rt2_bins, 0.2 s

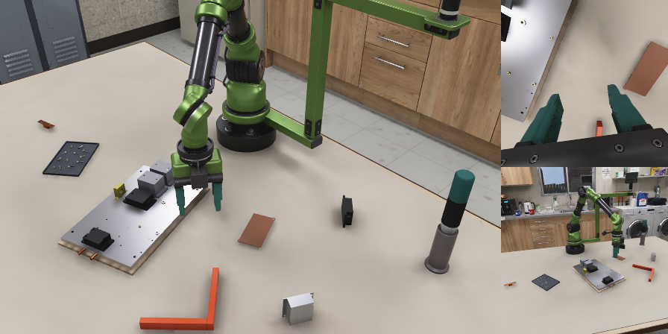R 343 241 92, 1 0 -100, -86 50 -1, 63. Camera 781 890 757, -54 -60 -59, -74 67 0

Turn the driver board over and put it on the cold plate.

0 104 144 127 129 128 100 85
